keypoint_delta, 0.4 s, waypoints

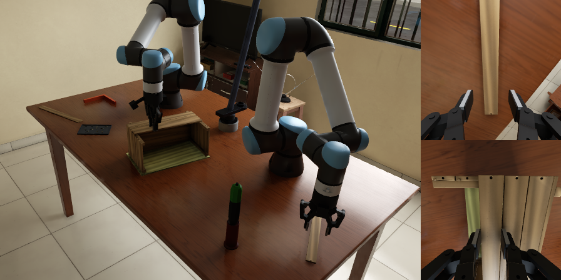R -203 696 1348, -1 100 0, -51 -1 86, 31. L 379 806 887, 0 100 0, 94 0 -34, 55. Camera 1638, 2 49 87, 100 -4 0

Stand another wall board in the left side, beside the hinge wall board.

R500500500508500487492500513 L500500500496500502504500498
